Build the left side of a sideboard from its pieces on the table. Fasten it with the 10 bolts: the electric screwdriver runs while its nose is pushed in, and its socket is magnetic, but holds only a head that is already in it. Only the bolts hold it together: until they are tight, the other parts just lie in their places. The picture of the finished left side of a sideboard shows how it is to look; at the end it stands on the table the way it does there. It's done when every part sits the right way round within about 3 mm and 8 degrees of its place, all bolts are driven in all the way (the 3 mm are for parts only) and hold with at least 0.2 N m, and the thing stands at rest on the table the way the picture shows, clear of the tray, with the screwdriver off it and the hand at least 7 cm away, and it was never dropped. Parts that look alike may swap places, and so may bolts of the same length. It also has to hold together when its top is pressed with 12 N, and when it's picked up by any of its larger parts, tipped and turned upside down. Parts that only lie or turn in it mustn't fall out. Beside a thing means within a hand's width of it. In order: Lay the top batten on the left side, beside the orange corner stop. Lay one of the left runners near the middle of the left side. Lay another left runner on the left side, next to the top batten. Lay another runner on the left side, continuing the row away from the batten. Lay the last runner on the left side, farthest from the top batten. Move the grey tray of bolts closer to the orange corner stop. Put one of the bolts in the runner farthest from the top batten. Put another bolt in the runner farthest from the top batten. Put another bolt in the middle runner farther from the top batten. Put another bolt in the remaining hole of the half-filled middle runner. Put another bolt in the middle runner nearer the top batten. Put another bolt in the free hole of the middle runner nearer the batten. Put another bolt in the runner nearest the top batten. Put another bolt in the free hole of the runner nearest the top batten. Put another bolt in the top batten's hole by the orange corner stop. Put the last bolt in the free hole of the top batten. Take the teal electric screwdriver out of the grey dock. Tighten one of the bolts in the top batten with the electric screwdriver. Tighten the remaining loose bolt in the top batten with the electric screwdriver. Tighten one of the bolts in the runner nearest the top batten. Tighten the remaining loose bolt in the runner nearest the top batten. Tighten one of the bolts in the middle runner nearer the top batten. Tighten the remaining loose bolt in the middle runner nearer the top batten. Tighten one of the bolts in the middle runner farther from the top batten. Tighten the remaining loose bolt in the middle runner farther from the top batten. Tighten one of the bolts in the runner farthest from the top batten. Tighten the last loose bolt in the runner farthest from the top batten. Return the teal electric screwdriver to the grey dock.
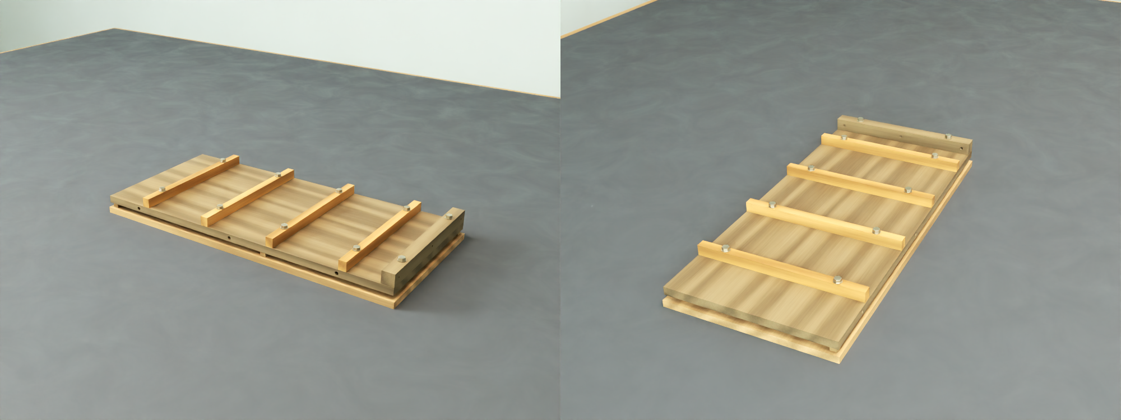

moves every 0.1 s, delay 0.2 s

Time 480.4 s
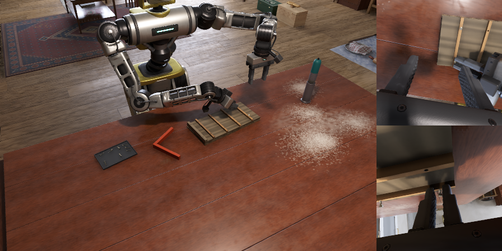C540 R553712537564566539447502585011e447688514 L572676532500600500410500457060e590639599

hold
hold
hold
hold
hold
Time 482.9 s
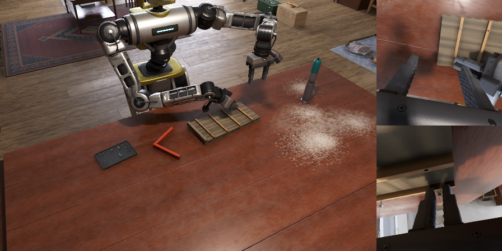C540 R553712537564566539447502585011e447688514 L572676532500600500410500457060e590639599

R481485489490487497500
R472485484485479495500
R466487481481472493504
R464490480479468492500
R463493479479466491500
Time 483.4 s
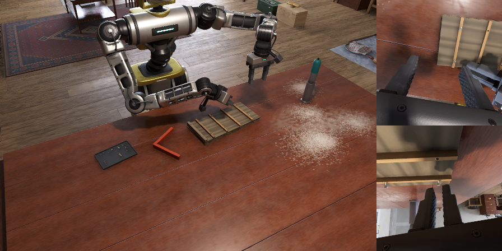C540 R543705531559570541429520567012e440684503 L572676532500600500410500457060e590639599

R462495477479465490500
R461496477480464490500
R461497477482463490500
R462497477484462489500
R461498477485462489500
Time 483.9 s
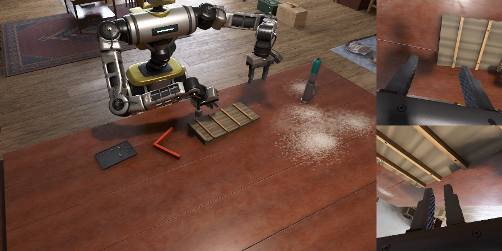C540 R523701519544577546413550500015e427675489 L572676532500600500410500457060e590639599

R460499476485462489500
R461499477487461489500
R461499477489461488500
R461500477490461488500
R461501477491460488500
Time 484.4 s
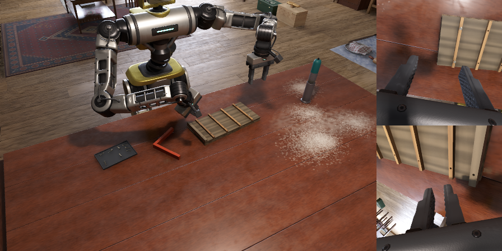C540 R503700508529582549445556439015e417669483 L572676532500600500410500457060e590639599

R461501477493460488500
R461502476494460488500
R460502476495460488500
R460502476497460488500
R460502475498460487500
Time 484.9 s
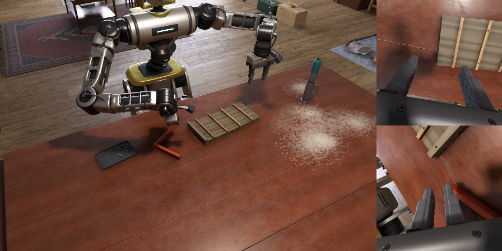C540 R482700495512585551515549414015e405663480 L572676532500600500410500457060e590639599

R461503475500459487500e483484496
R461504476501459487500e485480494
R461505476503460488500e486478495
R461506476504460488500e488477495
R461507476505460487500
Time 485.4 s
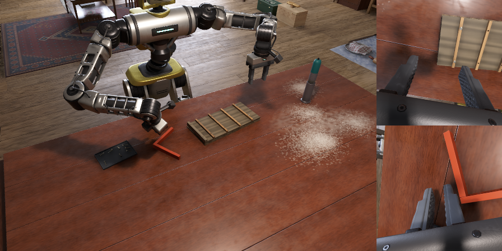C540 R461702482494586551580535450015e396656478 L572676532500600500410500457060e590639599

R461508477507460487500e491485498
R461509478509461488500
R463510478509464489500e495492500
R468513482508468491500
R477514486506476493500
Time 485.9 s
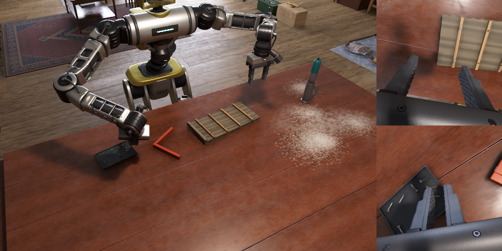C540 R439706469477583550597514521015e390647477 L572676532500600500410500457060e590639599

R486513491504485495500
R494510495502493498500
R498506498500497499500
hold
hold
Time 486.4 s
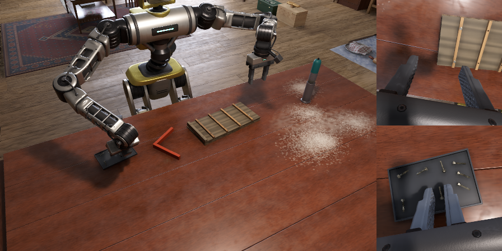C540 R428713463468582548582499557015e390648478 L572676532500600500410501457060e590639599

R501500500
hold
hold
hold
hold
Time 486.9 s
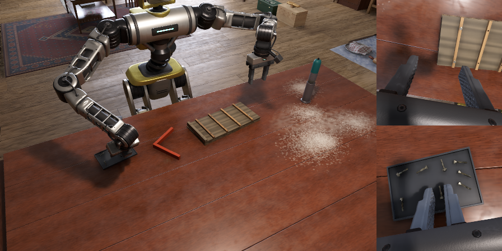C540 R428713463468582547582499557015e390648478 L572676532500600500410500457060e590639599

hold
hold
hold
hold
hold
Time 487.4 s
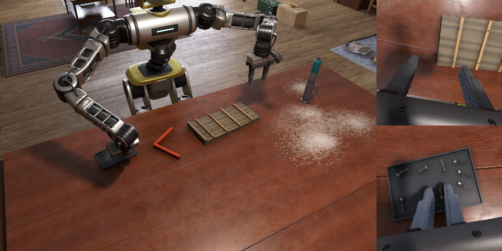C540 R428713463468582547582499557015e390648478 L572676532500600500410500457060e590639599

hold
hold
hold
hold
hold
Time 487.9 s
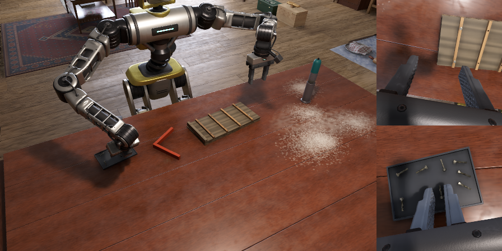C540 R428713463468582547582499557015e390648478 L572676532500600500410500457060e590639599

hold
hold
hold
hold
hold
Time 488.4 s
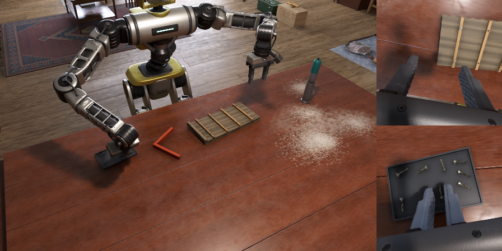C540 R428713463468582547582499557015e390648478 L572676532500600500410500457060e590639599

hold
hold
hold
hold
hold
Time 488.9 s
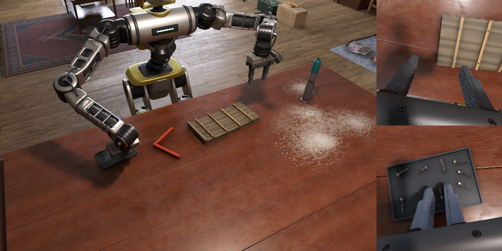C540 R428713463468582547582499557015e390648478 L572676532500600500410500457060e590639599

hold
R500503500
R500511500e504501498
R500516501
R500512500e504500498
